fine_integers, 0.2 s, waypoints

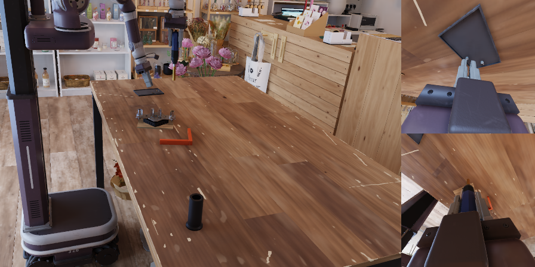R 507 -57 1098, 2 3 -100, 87 -50 0, 35. L 471 261 812, 30 -23 -93, 59 81 -1, 9. Base. Camera -26 -1707 1426, 35 84 -40, 93 -36 7
50701,-5721,109814,-27059,-15628,-589,3456,47088,26077,81222,8558,26386,-1871,884,0,0,0

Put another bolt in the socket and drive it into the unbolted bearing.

50740,-5678,109912,-27024,-15609,-608,2396,47072,26146,81021,8547,26393,-1824,942,-10,67,2
